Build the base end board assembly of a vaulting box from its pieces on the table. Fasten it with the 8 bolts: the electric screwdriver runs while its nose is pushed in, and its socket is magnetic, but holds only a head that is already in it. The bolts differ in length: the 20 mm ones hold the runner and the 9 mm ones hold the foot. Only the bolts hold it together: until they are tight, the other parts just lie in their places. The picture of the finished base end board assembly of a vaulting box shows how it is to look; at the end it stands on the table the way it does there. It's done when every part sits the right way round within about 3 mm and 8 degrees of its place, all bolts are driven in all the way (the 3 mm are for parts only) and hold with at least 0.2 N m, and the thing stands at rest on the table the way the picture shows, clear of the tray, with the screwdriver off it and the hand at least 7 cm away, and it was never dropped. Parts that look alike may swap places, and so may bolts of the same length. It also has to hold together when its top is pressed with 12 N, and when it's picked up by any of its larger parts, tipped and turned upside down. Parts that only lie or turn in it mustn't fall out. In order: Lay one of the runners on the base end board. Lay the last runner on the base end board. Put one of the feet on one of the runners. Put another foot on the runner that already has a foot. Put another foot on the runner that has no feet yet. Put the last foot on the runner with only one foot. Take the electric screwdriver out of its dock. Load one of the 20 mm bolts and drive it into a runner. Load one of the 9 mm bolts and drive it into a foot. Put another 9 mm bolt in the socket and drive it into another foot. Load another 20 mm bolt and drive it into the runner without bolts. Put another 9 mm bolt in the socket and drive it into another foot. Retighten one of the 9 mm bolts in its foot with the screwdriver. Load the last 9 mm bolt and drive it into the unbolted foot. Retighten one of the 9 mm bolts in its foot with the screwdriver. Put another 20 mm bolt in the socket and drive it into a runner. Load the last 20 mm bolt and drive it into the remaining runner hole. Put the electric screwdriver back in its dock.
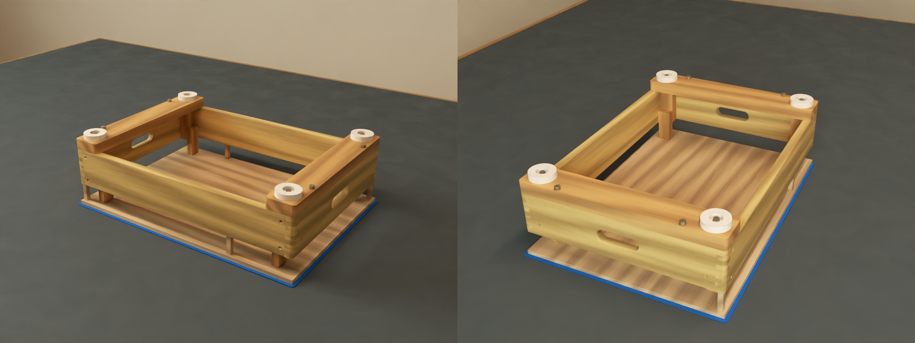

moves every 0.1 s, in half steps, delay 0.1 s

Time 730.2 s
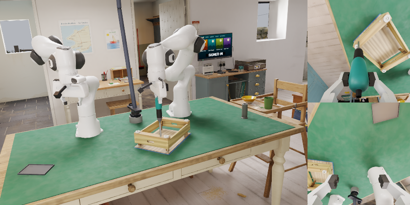C516 R390581567500600499407501536078e327515668 L502585570501600500475500597035e557514674

L502510501
hold
L502512501
hold
hold
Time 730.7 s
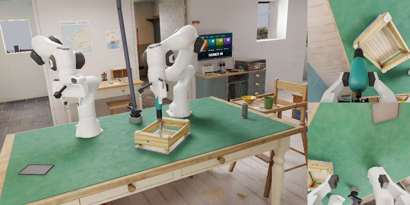C516 R390581567500600499407501536078e327515668 L502585570501600500475500597035e557514674

L499510502
L499512502
hold
hold
hold
